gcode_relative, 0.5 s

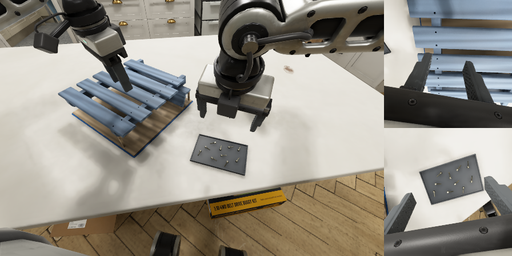R 381 -14 139, 26 -4 -97, -18 -98 0, 103. L 429 255 169, 10 -8 -99, 57 82 -1, 47. Base. Head 11 49. Camera 117 15 398, 65 13 -75, 19 -98 0

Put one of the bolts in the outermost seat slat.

T1 G91 G1 X-0.2 Y0.9 Z-0.4 A-0.1 B-0.3 C0.4 S105.2
T2 G91 G1 X-0.3 Y-32.2 Z1.1 A-2.5 B-2.7 C-20.3 S47.1
